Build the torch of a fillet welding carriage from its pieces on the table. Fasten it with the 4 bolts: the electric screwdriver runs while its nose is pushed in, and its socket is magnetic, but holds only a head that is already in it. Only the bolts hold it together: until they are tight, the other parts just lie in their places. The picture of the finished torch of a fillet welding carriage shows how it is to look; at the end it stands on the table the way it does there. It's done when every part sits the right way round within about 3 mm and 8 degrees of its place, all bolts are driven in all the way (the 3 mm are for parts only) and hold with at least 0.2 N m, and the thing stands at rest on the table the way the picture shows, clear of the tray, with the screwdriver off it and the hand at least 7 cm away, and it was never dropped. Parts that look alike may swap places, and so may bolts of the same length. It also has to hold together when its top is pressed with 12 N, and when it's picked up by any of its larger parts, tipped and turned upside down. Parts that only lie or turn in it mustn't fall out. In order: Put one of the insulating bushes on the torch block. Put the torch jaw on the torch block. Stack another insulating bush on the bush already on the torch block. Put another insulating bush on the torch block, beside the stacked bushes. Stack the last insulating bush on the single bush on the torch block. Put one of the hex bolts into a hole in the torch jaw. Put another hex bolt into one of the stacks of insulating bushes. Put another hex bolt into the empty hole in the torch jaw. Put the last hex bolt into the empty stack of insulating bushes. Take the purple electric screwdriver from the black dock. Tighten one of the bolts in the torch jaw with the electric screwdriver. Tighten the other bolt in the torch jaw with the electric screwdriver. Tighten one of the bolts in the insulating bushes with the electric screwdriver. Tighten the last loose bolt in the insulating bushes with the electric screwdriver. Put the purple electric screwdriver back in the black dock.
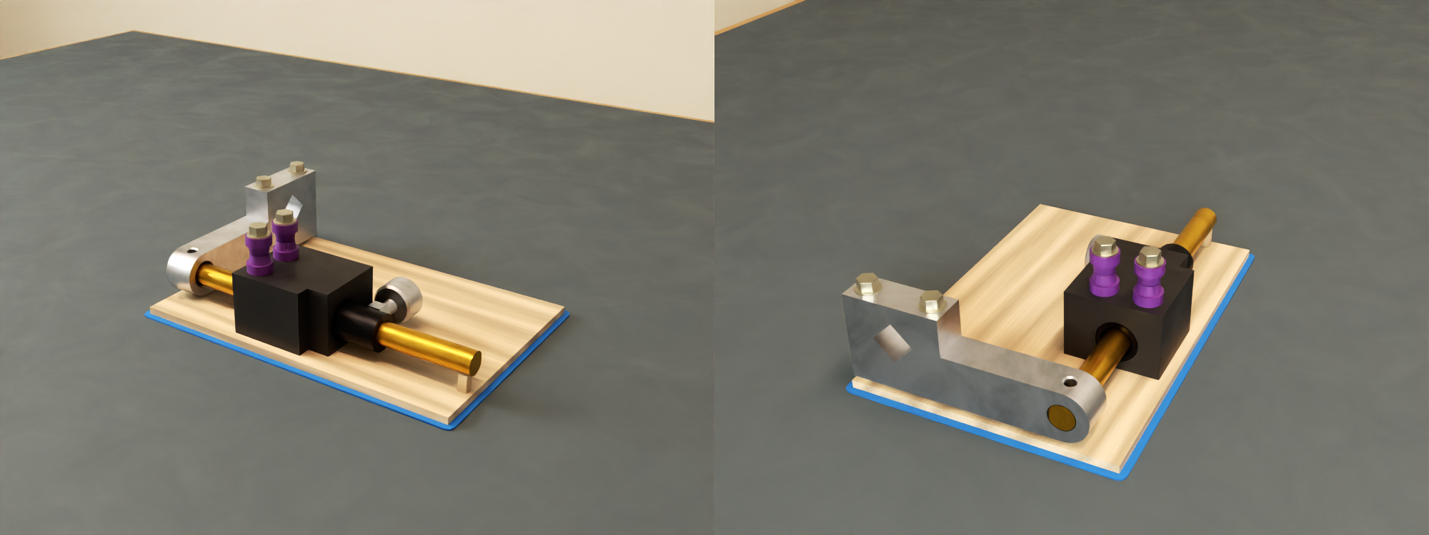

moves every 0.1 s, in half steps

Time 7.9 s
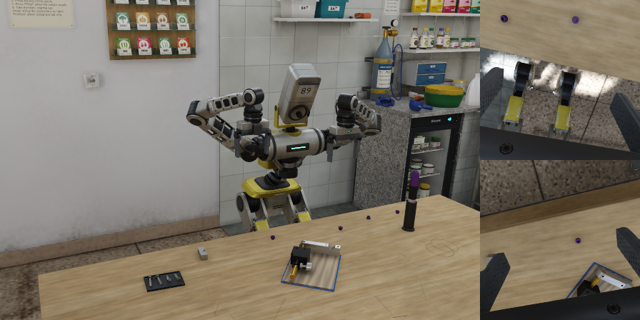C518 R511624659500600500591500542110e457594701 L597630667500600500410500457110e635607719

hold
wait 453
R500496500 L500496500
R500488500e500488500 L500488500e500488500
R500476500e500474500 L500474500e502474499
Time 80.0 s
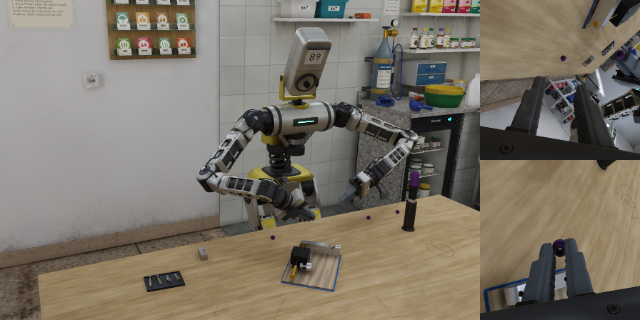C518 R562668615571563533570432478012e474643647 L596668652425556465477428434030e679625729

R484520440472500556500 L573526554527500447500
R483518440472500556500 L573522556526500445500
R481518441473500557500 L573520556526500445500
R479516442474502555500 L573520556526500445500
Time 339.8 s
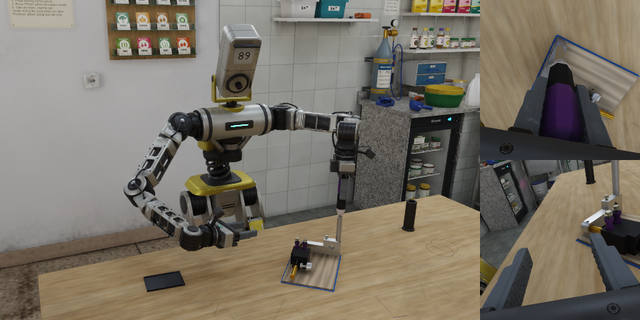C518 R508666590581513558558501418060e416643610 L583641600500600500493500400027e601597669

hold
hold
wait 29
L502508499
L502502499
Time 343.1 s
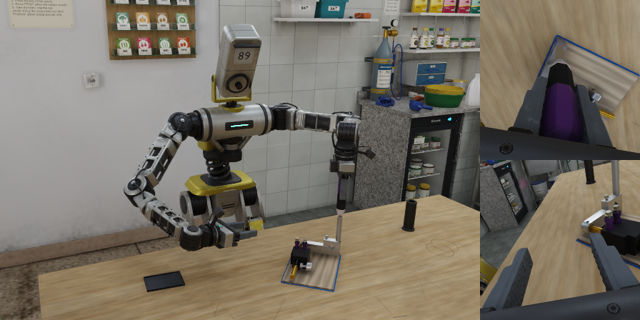C518 R508666590581513558558501418060e416643610 L583641600500600500492500400027e601597669

L502494499
L502480499
L496468501
L485456505
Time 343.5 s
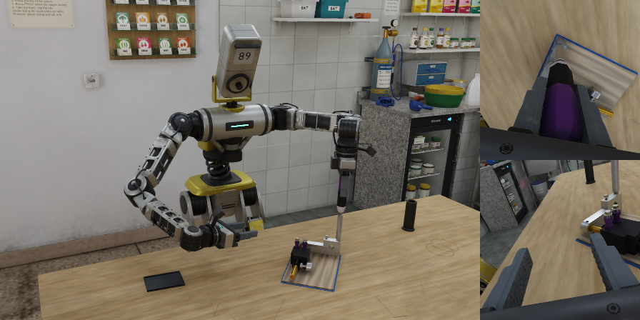C518 R509666590581513558558501418060e416643610 L583637600500600500492500400027e600596669

L471464507
L465478509
L467492509
L473506509
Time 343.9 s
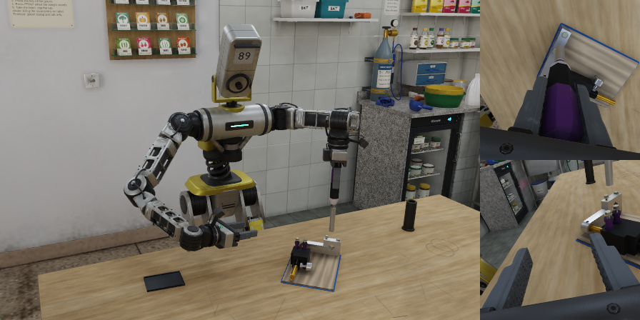C518 R508666590581513558558501418060e416643610 L576632602500600500492500400027e600593668

L481516506
L493516504
L499510503
L500504500
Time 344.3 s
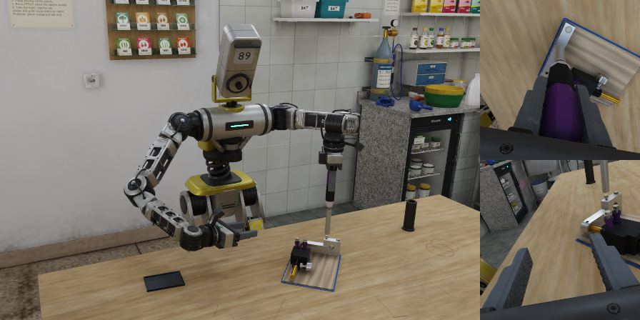C518 R508666590581513558558501418060e416643610 L574635603500600500492500400027e600595669

hold
hold
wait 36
L501500502
L501504502
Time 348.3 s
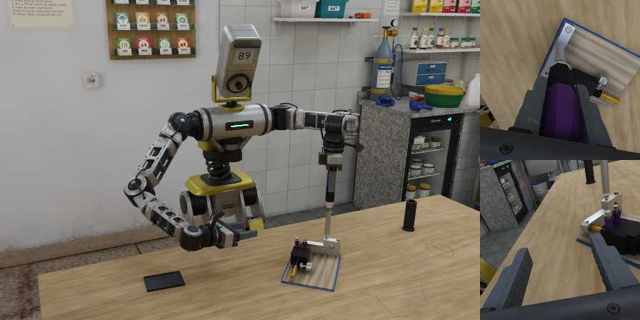C518 R508666590581513558558501418060e416643610 L574636603500600500492500400027e600595669

L500508500
L498508501
L498508501
L500508500
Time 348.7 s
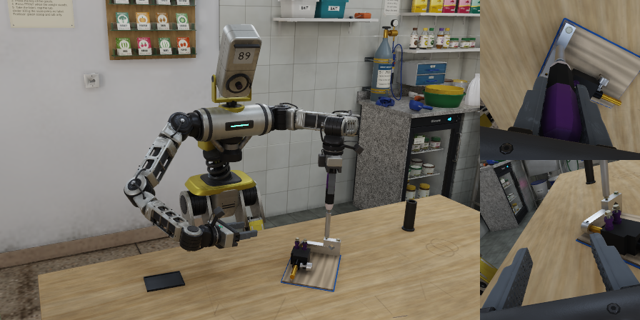C518 R508666590581513558558501418060e416643610 L574638603500600500492500400027e600596669

L500508500
L500504500
L500506500
L500510500
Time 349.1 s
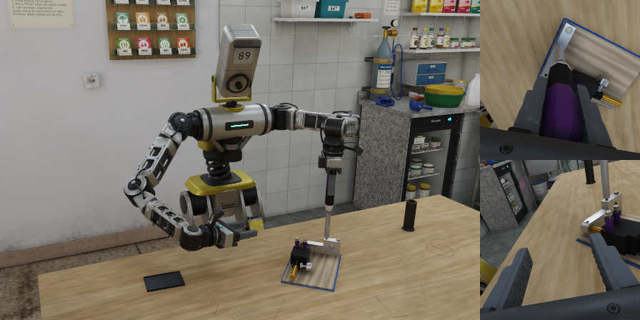C518 R508666590581513558558501418060e416643610 L574639603500600500492500400027e600597669

L500512500
L499512498
hold
L499510498
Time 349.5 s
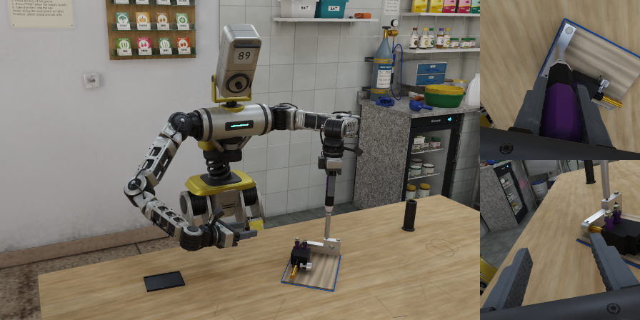C518 R508666590581513558558501418060e416643610 L574640603500600500492500400027e600597669

L500510500
L500510500
hold
L500510500
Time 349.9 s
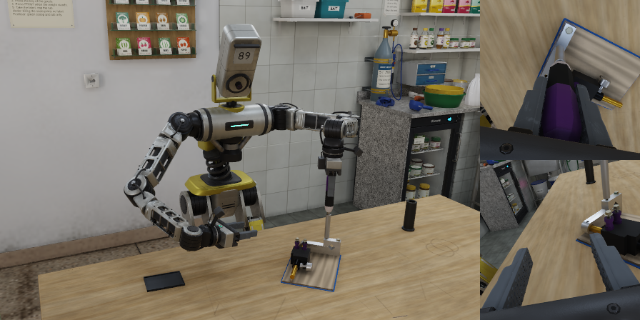C518 R508666590581513558558501418060e416643610 L574640603500600500492500400027e600597669

hold
L499510498
hold
L499510498
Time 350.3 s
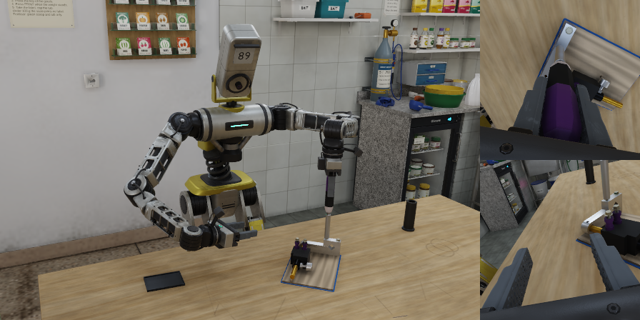C518 R508666590581513558558501418060e416643610 L574640603500600500492500400027e600597668

hold
L500510500
L500512500
hold
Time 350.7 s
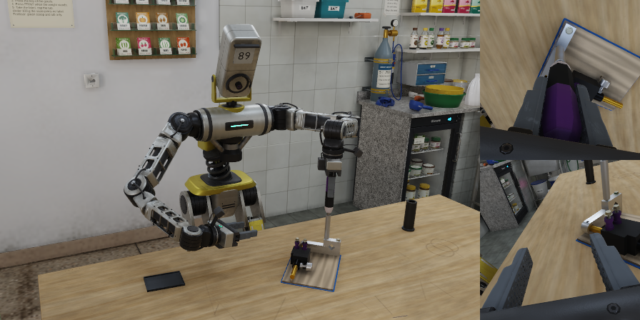C518 R508666590581513558558501418060e416643610 L574640603500600500492500400027e600598669

hold
L500512500
L500512500
hold
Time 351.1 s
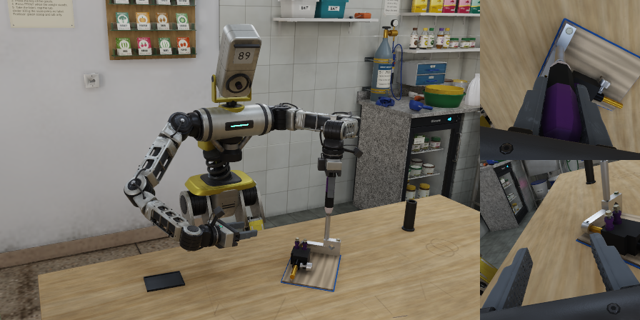C518 R508666590581513558558501418060e416643610 L574641603500600500492500400027e600598669

hold
L499510498
L499512498
L500512500
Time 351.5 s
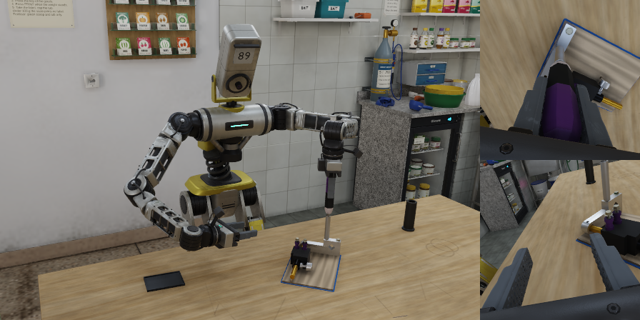C518 R508666590581513558558501418060e416643610 L574641603500600500494500400027e600598669

hold
hold
hold
L499512498
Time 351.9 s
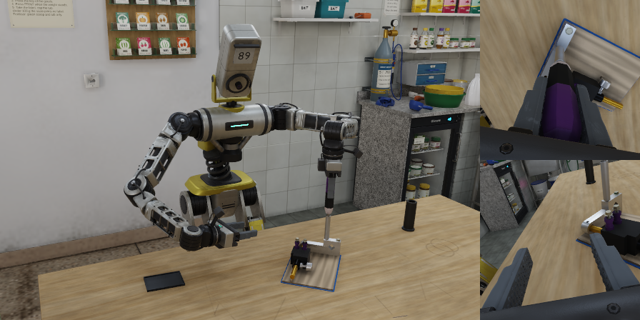C518 R508666590581513558558501418060e416643610 L574641603500600500492500400027e600598669

hold
hold
L500512500
hold
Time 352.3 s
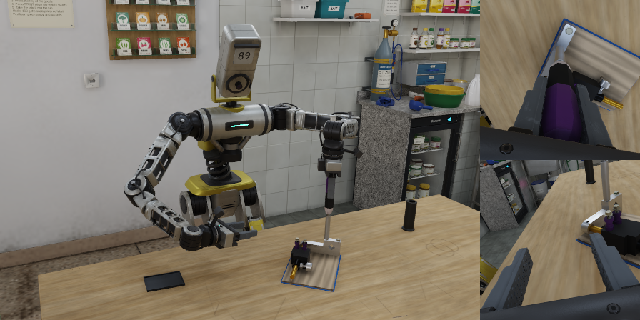C518 R508666590581513558558501418060e416643610 L574641603500600500492500400027e600598669

hold
hold
hold
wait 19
L500510500
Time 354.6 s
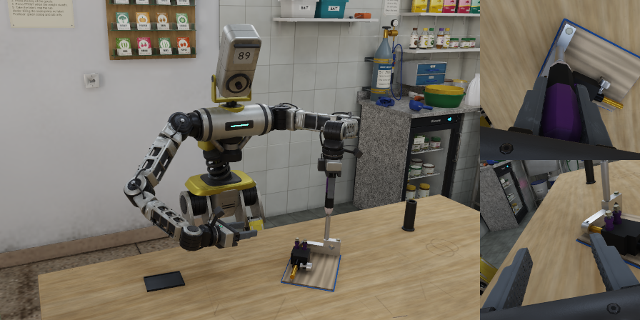C518 R508666590581513558558501418060e416643610 L574641603500600500492500400027e600598669

L500504500
L499494498
L497480499
L492468496
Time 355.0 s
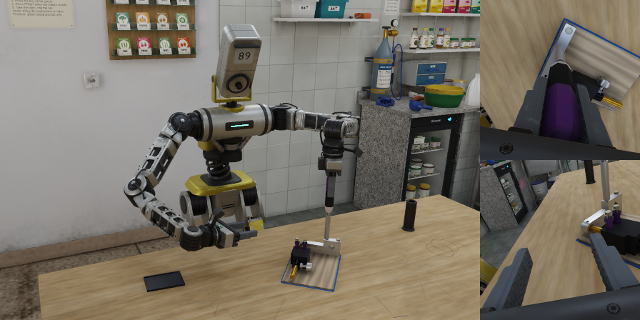C518 R508666590581513558558501418060e416643610 L574640602500600500492500400027e600597668

L482454489
L466458480
L447464467
L437474462
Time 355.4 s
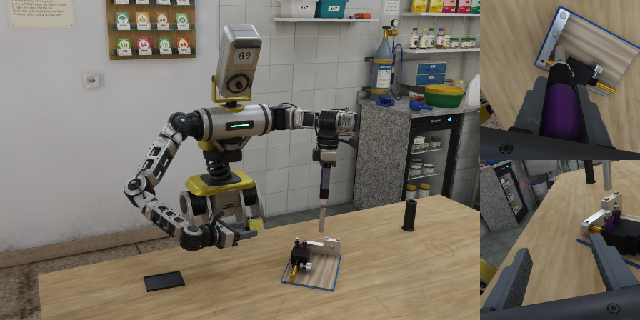C518 R508666590581513558558501418060e416643610 L567631598500600500492500400027e594593662

L436488460
L447502467
L463512478
L477516489
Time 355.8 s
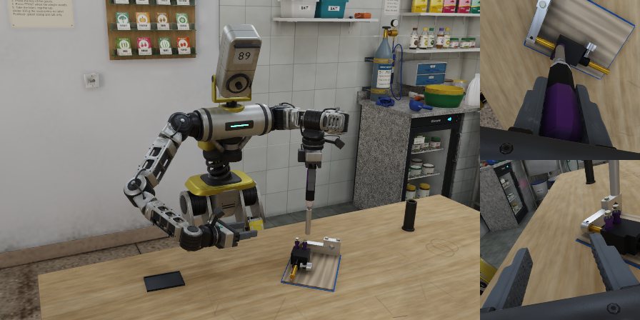C518 R508666590581513558558501418060e416643610 L555631591500600500492500400027e585591655

L490514495
L497510499
hold
hold
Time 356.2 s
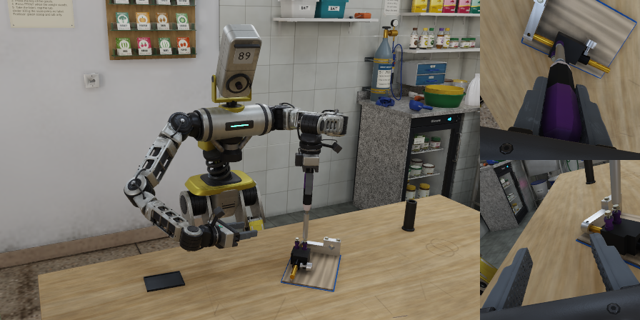C518 R508666590581513558558501418060e416643610 L554633590500600500492500400027e585593654

hold
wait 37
L501500502
L501502504
L501506502
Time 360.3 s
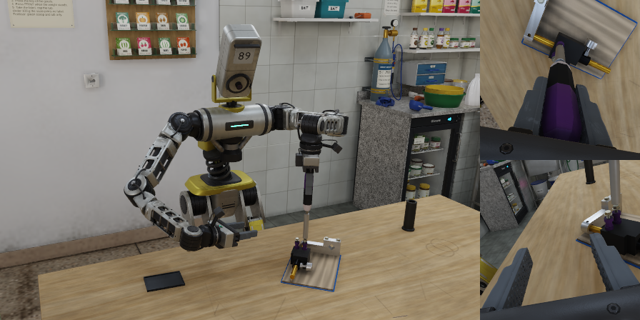C518 R508666590581513558558501418060e416643610 L554634591500600500492500400027e585593654

L498508501
L498508501
L501506502
L500508500
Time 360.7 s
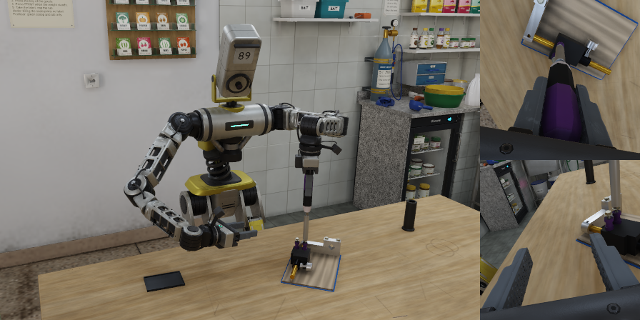C518 R508666590581513558558501418060e416643610 L554635591500600500492500400027e585593654

L499512498
L499512498
L499514498
L500516500
